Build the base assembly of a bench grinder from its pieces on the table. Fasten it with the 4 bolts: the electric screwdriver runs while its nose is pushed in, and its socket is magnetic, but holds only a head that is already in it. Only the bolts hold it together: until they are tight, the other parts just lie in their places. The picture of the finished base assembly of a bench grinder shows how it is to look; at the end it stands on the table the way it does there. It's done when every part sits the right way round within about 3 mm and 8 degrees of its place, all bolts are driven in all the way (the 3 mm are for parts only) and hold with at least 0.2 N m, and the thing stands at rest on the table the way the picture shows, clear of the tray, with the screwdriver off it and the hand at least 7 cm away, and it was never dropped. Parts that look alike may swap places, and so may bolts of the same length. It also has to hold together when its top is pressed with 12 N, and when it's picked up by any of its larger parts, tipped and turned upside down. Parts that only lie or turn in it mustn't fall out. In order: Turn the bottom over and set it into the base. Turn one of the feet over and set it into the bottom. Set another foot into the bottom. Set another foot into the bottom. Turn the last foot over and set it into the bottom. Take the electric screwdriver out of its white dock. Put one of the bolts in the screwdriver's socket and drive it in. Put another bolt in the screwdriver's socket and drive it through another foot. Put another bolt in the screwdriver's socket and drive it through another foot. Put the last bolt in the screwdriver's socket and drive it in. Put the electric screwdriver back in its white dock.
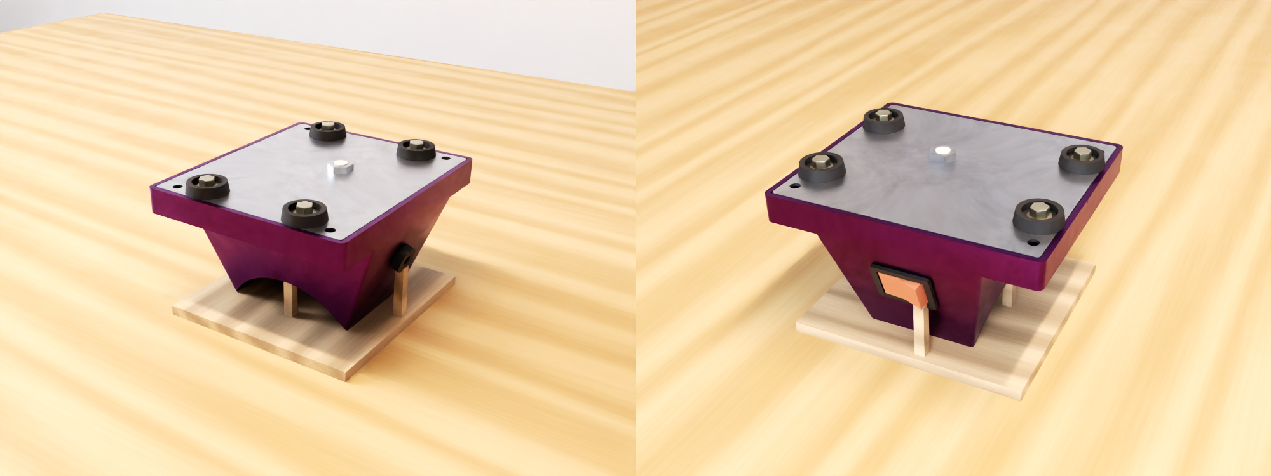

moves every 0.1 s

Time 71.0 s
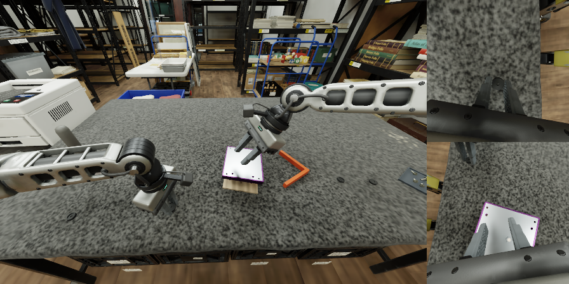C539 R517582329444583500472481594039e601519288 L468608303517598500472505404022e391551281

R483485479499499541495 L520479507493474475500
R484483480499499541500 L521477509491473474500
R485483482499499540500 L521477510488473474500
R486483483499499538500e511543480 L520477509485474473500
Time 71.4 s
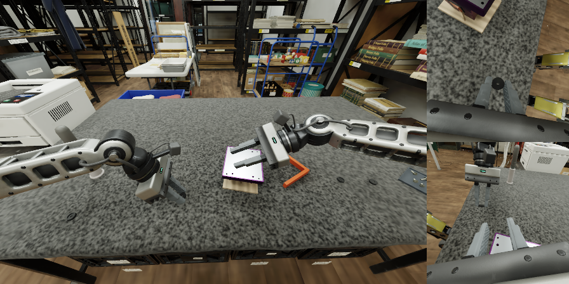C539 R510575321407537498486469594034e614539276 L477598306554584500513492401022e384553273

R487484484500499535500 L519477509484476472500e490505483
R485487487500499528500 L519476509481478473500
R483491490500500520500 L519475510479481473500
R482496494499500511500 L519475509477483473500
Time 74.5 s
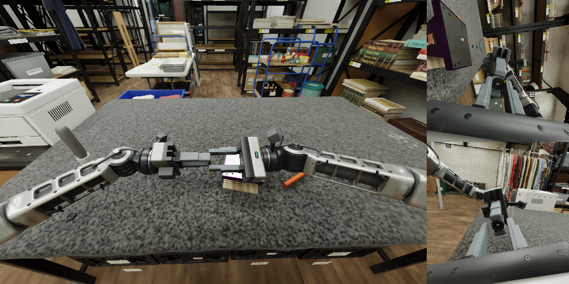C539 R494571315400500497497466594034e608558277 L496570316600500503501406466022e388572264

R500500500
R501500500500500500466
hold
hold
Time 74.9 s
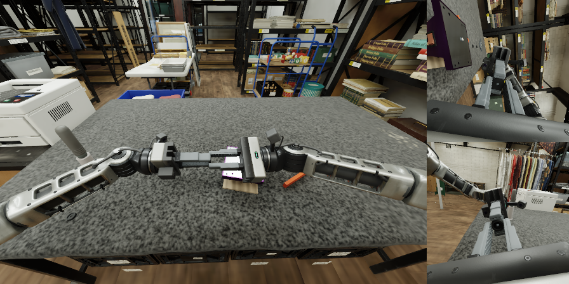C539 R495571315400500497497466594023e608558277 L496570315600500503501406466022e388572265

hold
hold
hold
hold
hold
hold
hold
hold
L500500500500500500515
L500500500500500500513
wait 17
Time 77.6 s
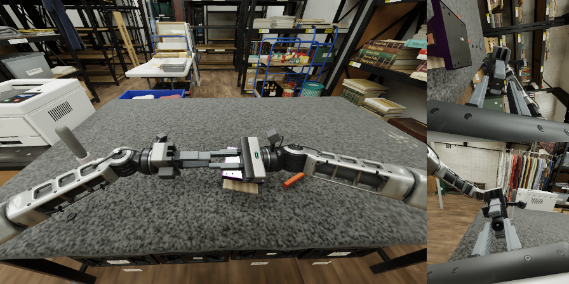C539 R495571315400500497497466594023e608558277 L496570315600500503501406466035e388572265

R501500500 L498500500
R503500500 L496500499
R507500500 L493499499
R511500500 L490499499
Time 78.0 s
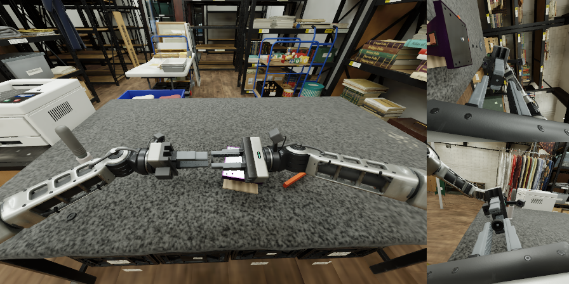C539 R497571315400500497497466594022e609558276 L493570315600500503501406465035e387572263

R513501503499500497500 L484502499500500502500
R515503507498501491500 L478505498502500505500
R517507512496501483500 L470509496504501510500
R520511517494501475500 L463515493506501515500
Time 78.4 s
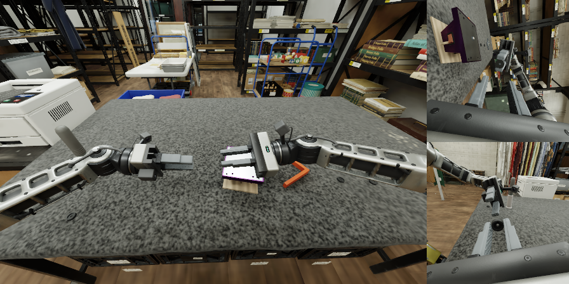C539 R504573319402518498492472596022e612550276 L482573314599511503512408462035e382567259

R522515523492502468500 L456519492508502520500
R524517528491504464500 L452520491509503523500
R525517530492506461500 L450521491509504523500
R527517530493508460500 L448523490508504523500
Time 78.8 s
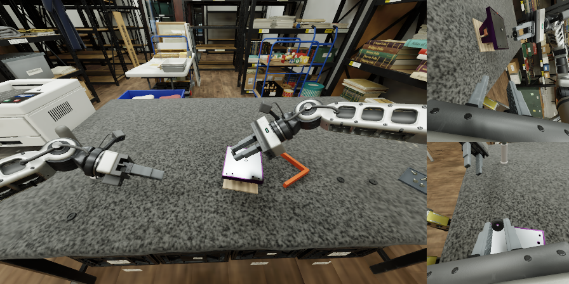C539 R513579329420560498488488598022e608530283 L464581310592539502535420451035e373554250

R529516530494509460500 L447522491508505524500
R530515529495510461500 L447521491508506524500
R529514527496510462500 L447521491507507524500
R527513524497509465500 L446520490506508525500
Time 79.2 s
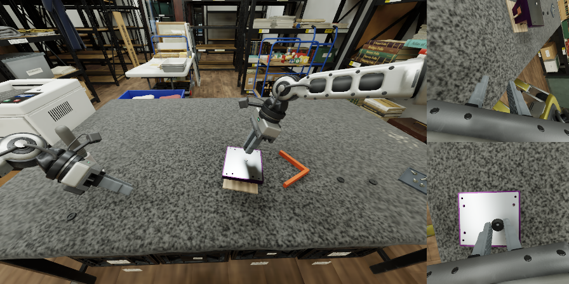C539 R528586343473596500500501600022e593514293 L438591306569572502557447437035e369544241

R522512520499508472500 L445520491506508525500
R516512515500506479500 L445520491505508524500
R508512508500503488500e482504509 L447520491504509523500
R503511503500501495500 L448519491503510524500
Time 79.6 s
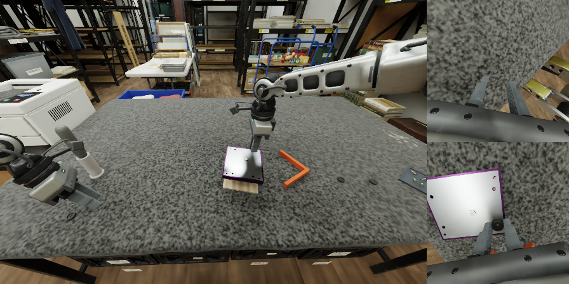C539 R534591349499600500508500600022e580510299 L414600302540592501562474426035e368537235

R501507501 L448518491503510524500
R499503499 L447516492502509523500
L453514493501508520500
L462512494500507517500
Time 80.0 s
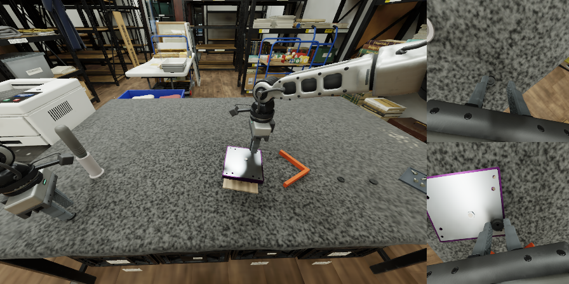C539 R534592349500600500508500600022e580511299 L393606298509600500557495418035e368535232

L474508495500505512500
R500500500 L485504497500503506500
L494502499500501503500
hold
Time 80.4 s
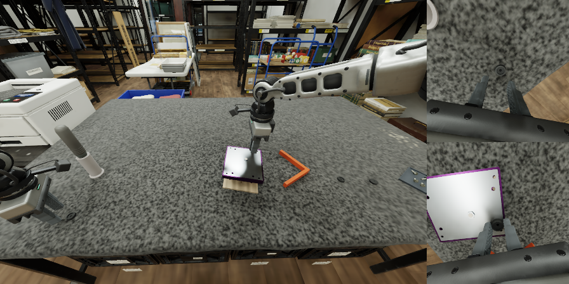C539 R534592349499600500508500600022e580512299 L387608297499600500554500416035e367534231

L501500500500500500500
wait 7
R500501500
R500502500
R500503500
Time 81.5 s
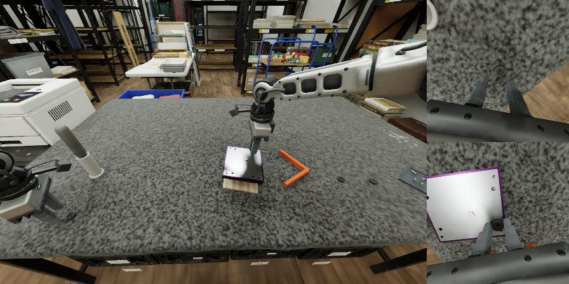C539 R534592349499600500508500600022e580512299 L387608297500600500554500416035e367534231

R500503500
R500503500
R500503500
R500502500500500499514
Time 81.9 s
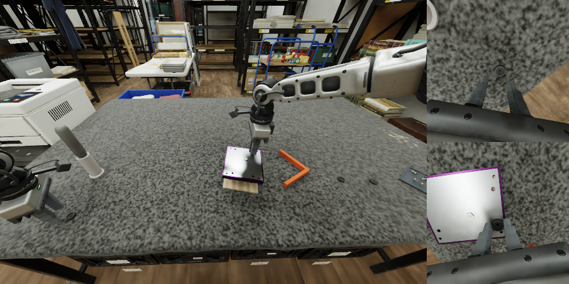C539 R534594349499600500508500600022e580512299 L387608297500600500554500416035e367534231

R500500500500500499509
hold
R500500500
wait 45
L501501500
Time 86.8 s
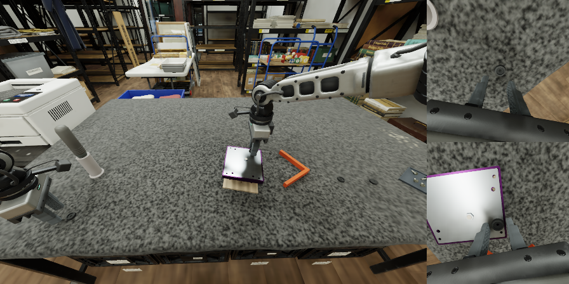C539 R534594349500600500508500600031e579512300 L387608297500600500554500416035e367534231

R500498500 L503503501
R500496500 L506506502
R500493501 L508509503
R500490500 L508512504
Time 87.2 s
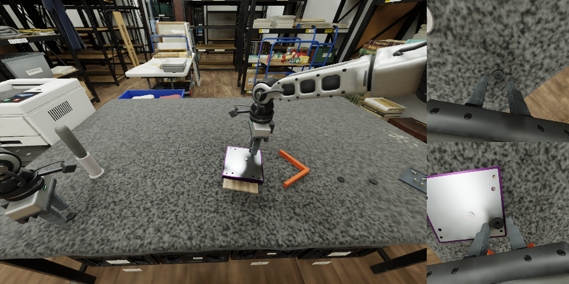C539 R534592349500600500508500600031e579512299 L389610298500600500554500416035e368536232

R500488500 L505512503
R500488499 L501509501
R500490500 L500505500
R500493500 L500503500
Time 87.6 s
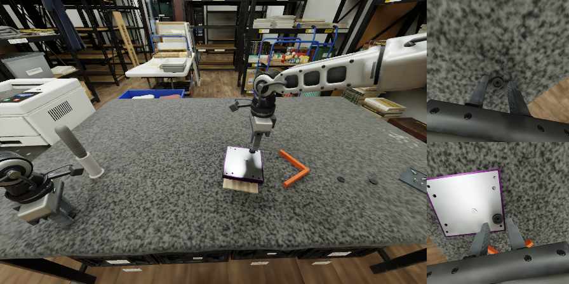C539 R534587349500600500508500600031e580510298 L390614299500600500554500416035e368538234

hold
hold
L500499500500500500464
hold
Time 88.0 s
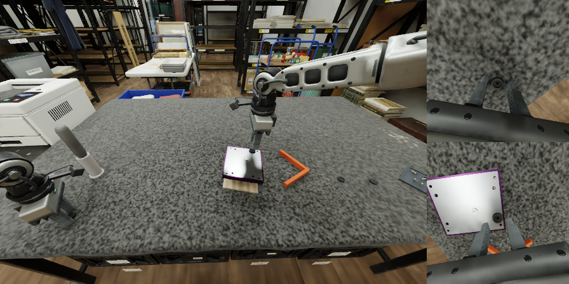C539 R534587349500600500508500600031e580509298 L390615299500600500554500416035e368538234

hold
L500500500
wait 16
R503500500 L500499500
R508500498 L500498500
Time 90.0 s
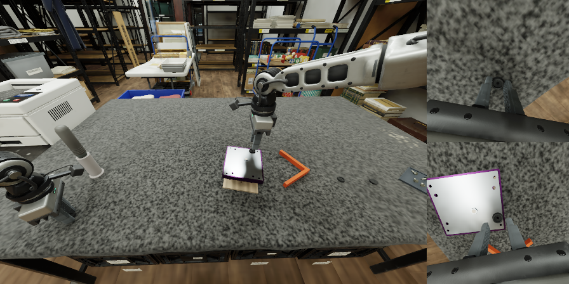C539 R534587349500600500508500600031e580509298 L390615299500600500554500416022e368538234

R517501496 L502495501
R527502495 L506491501
R536505494e530509487 L514489502500501500500
R545508493 L524489504
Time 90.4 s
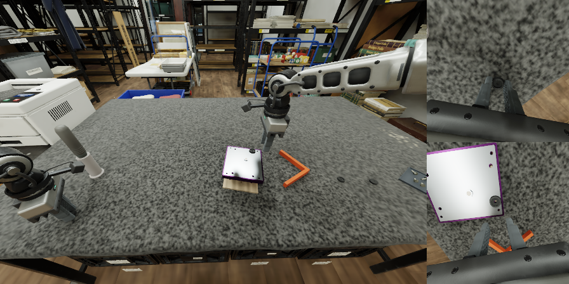C539 R545588347500600500508500600031e589511294 L393611299500600500553500415022e368538235

R549512492499500500505e536515481 L535489506500501500500e502511516
R549516491e535520480 L545490509500502500500
R549519490500500500500 L550491511500502500500
R550519491 L553490511500502500500
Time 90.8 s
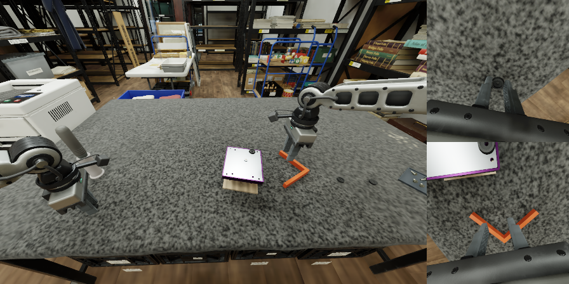C539 R567595343500600500508500600036e604519285 L412608303499600500551500414022e370546245

R550518491 L553490511500502500500
R549518490e522518477 L552491510500502500500
R549518490 L551491509500502499500e524518542
R550517490 L550491510500503499500
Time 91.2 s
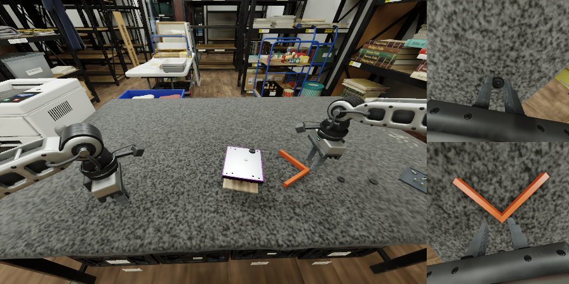C539 R586601339500600500508500600036e614525275 L432603307499600500549500413022e379556263

R549515490 L550491511
R549514490 L550492510500502500500e534506541
R545509492 L550491510500502500500e533491541
R539504494 L549491511500502500500e535486538
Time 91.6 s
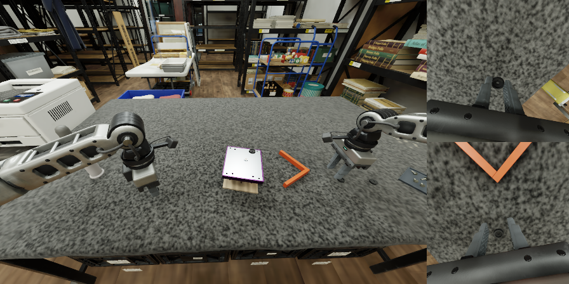C539 R609608335500600500508500600036e619529267 L456599312500600500545500411022e393558281

R530501495 L550491511500502499500e538486535
R519501497 L552490510500502499500e541486533
R510501498 L552490510501502500500
L552490510501503500500e546483525
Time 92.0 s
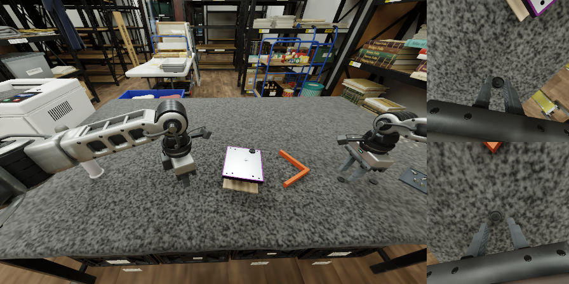C539 R619609333500600500508500600036e620530265 L479594317499600500543500410022e411552295

L552490510
L551490510500502499500
L549493509500502499500
L545495509501502499500
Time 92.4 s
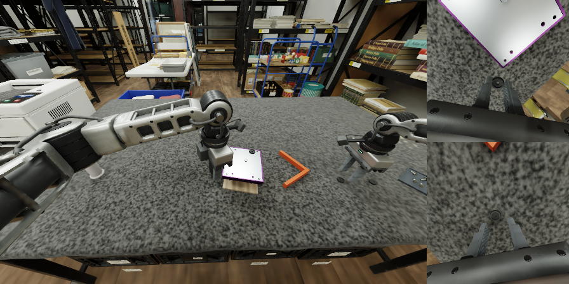C539 R619609333500600500508500600036e620530265 L498592320499600499540500408022e432547303

R500499500 L536498508
L524503506500501499500
L513506504
L505506501
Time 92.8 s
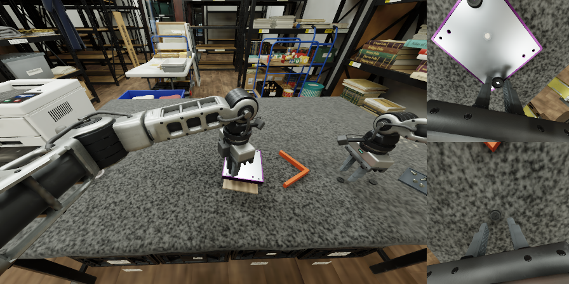C539 R619609333500600500508500600036e620530265 L513592323500600500538500408022e444546303

L501504500
L500502500
hold
hold
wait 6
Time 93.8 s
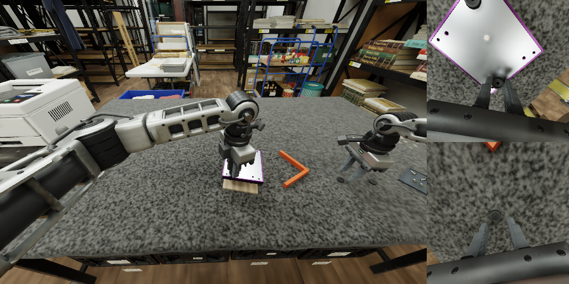C539 R619609333500600500508500600036e620530265 L513593323500600500538500408022e444547303

L500501500500500501500
hold
hold
L500501500
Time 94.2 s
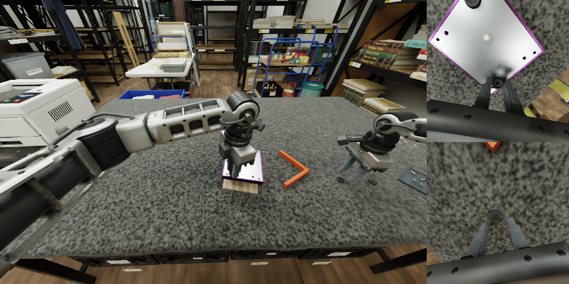C539 R619609333500600500508500600036e620530265 L513593323499600500538500408022e444547303

L500503500
L500504500
L500504500
L500502500500500500514
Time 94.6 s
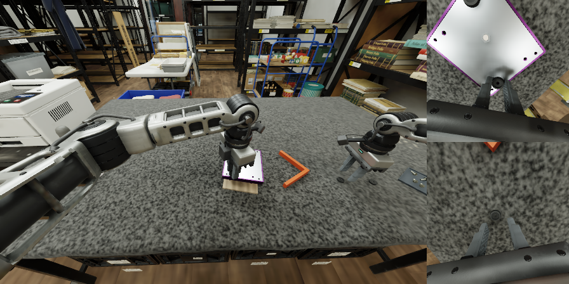C539 R619609333500600500508500600036e620530265 L513595323500600500538500408027e444547303

L500501500500500500509
hold
hold
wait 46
R499502500
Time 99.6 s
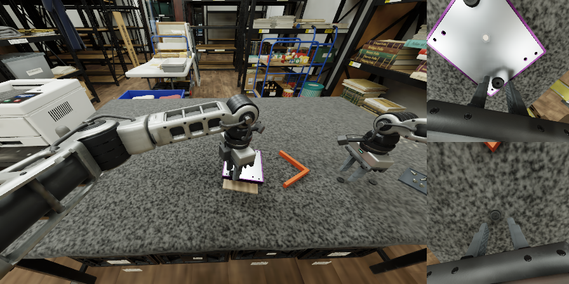C539 R619609333500600500508500600036e620530265 L513595323500600500538500408031e444547303

R496505499 L500498500
R494508499 L500495500
R495511499 L500491500
R496512500 L500488500
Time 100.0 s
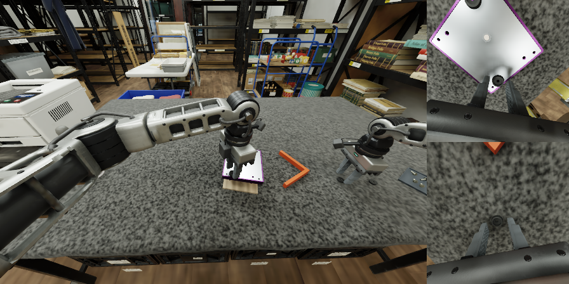C539 R617613333500600500508500600036e620531266 L513592323499600500538500408031e444546303

R498510500 L500487500
R499507500 L500489500
R500504500 L500492500
L500496500
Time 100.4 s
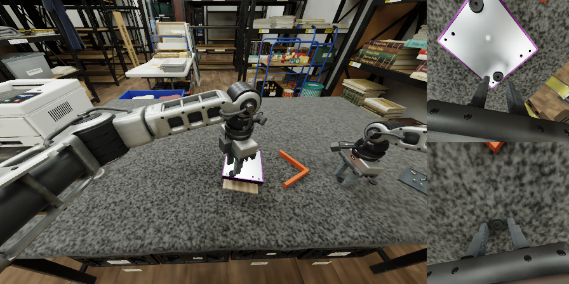C539 R616616333500600500508500600036e620532267 L513588323500600500538500408031e444544304

R500500500
R500500500500500500464
hold
hold
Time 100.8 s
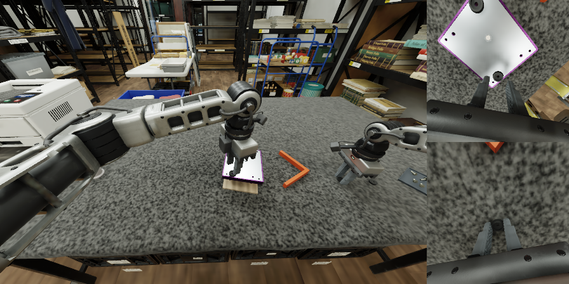C539 R616616333500600500508500600022e620532267 L513588323500600500538500408031e444544304

hold
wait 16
R500498500 L495500500
R499496500 L489500499500501500500
R497492500 L478501497500502500500
